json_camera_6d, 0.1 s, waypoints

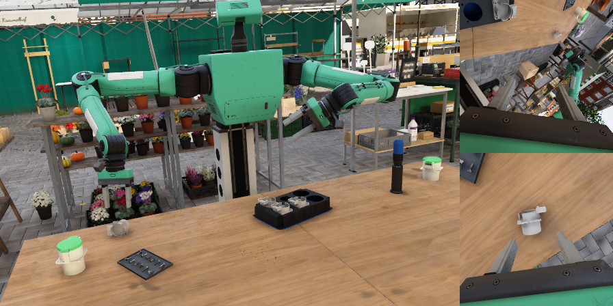R -390 179 1342, 5 100 8, -99 4 13, 68. L 217 -83 1348, -82 52 24, -54 -57 -62, 71. Base. Camera 600, -7 -96 -27
{"right": {"position": [-0.390, 0.179, 1.342], "rotation": [-0.128, 0.090, -0.988, -0.991, 0.036, 0.131], "gripper": 0.068}, "left": {"position": [0.217, -0.083, 1.348], "rotation": [0.188, 0.637, -0.747, -0.539, -0.569, -0.621], "gripper": 0.071}, "base": [0.000, 0.000, 0.000]}

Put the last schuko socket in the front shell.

{"right": {"position": [-0.376, 0.235, 1.343], "rotation": [-0.117, 0.088, -0.989, -0.992, 0.041, 0.121], "gripper": 0.068}, "left": {"position": [0.217, -0.084, 1.348], "rotation": [0.188, 0.637, -0.747, -0.539, -0.569, -0.621], "gripper": 0.071}, "base": [0.000, -0.001, 0.000]}
